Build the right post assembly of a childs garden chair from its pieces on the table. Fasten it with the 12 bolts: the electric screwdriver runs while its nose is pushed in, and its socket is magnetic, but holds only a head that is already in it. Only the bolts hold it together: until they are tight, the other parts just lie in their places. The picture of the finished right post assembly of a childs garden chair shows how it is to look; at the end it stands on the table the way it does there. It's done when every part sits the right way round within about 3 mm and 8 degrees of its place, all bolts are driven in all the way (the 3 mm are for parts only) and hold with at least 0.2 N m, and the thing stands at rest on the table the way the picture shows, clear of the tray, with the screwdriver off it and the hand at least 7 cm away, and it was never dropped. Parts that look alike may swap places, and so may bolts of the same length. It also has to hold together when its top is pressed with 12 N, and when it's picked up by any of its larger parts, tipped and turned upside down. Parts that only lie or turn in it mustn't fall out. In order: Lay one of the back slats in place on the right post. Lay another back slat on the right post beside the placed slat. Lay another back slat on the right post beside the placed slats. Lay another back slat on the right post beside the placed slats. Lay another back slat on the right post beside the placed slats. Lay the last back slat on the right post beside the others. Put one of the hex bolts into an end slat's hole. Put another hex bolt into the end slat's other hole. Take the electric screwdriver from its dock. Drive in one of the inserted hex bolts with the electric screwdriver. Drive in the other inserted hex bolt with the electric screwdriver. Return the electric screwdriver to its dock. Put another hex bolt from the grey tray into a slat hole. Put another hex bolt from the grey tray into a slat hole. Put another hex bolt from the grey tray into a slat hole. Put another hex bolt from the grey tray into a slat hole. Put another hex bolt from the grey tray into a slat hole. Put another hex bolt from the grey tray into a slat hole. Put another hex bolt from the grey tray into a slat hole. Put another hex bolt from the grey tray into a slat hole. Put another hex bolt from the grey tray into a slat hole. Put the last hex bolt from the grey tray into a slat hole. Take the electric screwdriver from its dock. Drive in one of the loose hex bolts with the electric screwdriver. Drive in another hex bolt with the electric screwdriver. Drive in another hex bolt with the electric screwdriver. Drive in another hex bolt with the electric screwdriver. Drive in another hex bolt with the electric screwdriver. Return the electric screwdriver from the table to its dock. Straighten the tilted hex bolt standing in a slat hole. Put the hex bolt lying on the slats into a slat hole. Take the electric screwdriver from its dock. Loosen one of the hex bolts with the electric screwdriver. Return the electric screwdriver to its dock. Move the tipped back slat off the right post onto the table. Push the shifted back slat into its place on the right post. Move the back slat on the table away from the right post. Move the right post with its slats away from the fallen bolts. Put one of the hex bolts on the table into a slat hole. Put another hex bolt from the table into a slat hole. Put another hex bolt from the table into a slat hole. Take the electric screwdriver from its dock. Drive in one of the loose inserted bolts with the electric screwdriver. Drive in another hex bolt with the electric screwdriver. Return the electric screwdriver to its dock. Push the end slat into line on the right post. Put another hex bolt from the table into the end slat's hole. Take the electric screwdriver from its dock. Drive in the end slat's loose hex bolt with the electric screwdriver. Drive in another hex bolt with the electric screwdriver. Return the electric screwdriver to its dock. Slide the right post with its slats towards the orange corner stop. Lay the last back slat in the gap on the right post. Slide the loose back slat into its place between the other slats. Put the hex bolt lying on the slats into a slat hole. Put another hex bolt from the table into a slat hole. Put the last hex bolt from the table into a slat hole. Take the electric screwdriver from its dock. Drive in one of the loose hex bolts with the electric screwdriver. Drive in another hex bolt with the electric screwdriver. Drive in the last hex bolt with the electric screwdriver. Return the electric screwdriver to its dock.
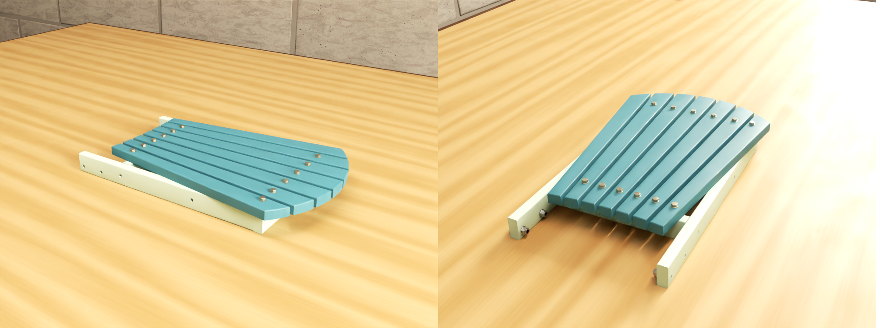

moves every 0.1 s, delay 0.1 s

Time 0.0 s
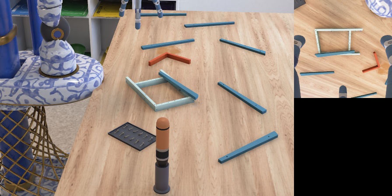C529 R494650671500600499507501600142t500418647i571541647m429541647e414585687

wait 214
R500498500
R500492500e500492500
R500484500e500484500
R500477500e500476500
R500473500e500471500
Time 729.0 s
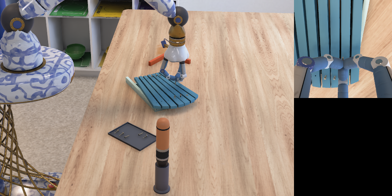C529 R527710663499600500600501499000t500492633i507504632m493504633e460601664

R488499466500505500500
R489500469500504500500
R490500474500503500500
R492500477499503501500
R493500480499503501500
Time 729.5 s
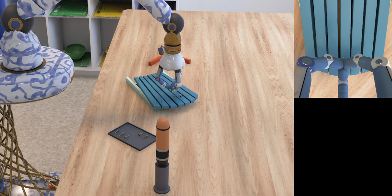C529 R523710646499600501600501492000t500492633i507504632m493504633e459598656

R494501483500502500500
R496504489
R498506495
R500505499m507495495
hold
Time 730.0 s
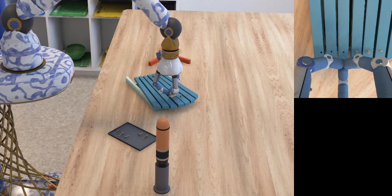C529 R521712639499600500599501489000t500492633i507504632m493504633e459598652

hold
Rm507495494
hold
hold
hold
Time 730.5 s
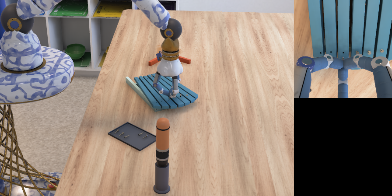C529 R521712639499600500599501489000t500492633i507504632m493504633e459598652

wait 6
Ri493497495
hold
hold
hold
hold
hold
R499500502
R498501504
R498502505
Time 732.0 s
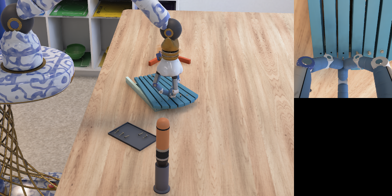C529 R520712639499600500599501489000t500492633i507504632m493504633e459598653

R499503504
hold
R500502500
hold
R500501500
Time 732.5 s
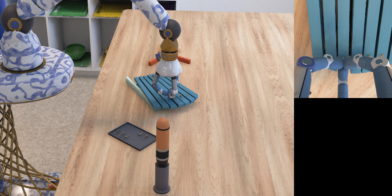C529 R520714640499600500599501489000t500492633i507504632m493504633e459598653

R500501500
hold
R500501499
R500501500
R500502500
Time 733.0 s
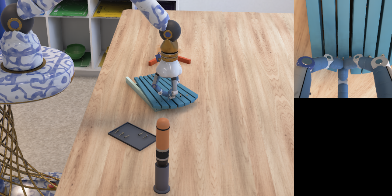C529 R520714640499600500599501489000t500492633i507504632m493504633e460599653

R500502500
R500502500
R500502500i494496496
R500503500
R500503500
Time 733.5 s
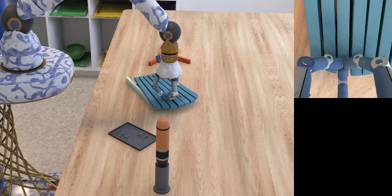C529 R520716640499600500599501489000t500492633i507505633m493503633e460599653

R500503500i494496495
hold
R500501500
R499501500
R499502500
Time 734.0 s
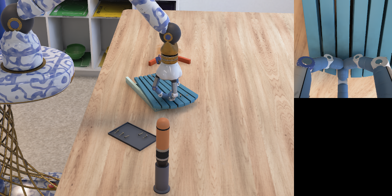C529 R520717640499600500599501489000t500492633i507504633m493503633e461600653

hold
R500500500i493495494
Rm508496495
hold
hold
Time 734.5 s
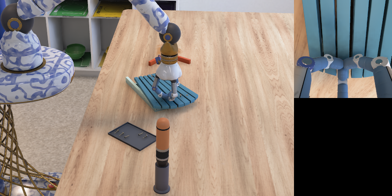C529 R520717640499600500599501489000t500492633i507504632m493503632e461600653

hold
hold
hold
Ri493496495m507497495
Rt500503499i497498498m503498498
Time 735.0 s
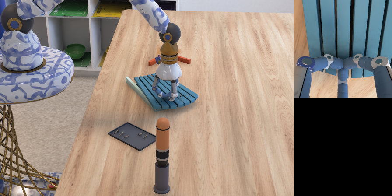C529 R520717640499600500599501489000t500492633i507504632m493503632e461600653

Rt500499500i501500500m500500501
Rm499501500
Rt500498500i502501500m498501500
Rt500496500i504502500m496503500
Ri503502500
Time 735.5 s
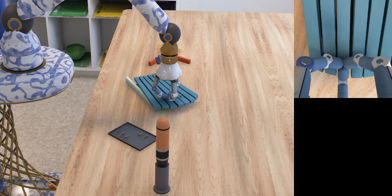C529 R520717640499600500599501489004t500490633i509505633m492504633e461600653

hold
hold
R500498500
R500496499
R500493499
